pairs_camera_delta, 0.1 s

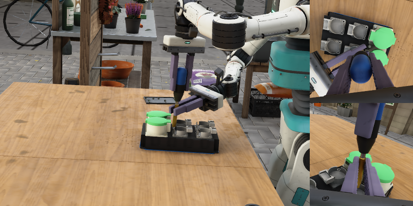R 66 24 1714, -78 31 -55, -63 -32 71, 12. L 80 -53 1692, -9 96 27, -93 1 -37, 36. Base. Camera 1363, 6 -96 -27

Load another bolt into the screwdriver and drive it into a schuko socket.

R: position x=+0 y=-1 z=+0 rotation rx=+0.5 ry=-8.2 rz=-2.3 grip=-12 | L: position x=+2 y=+1 z=+0 rotation rx=-1.0 ry=-0.1 rz=-0.1 grip=-10 | base forward=+0 left=+0 turn_left=+0.0
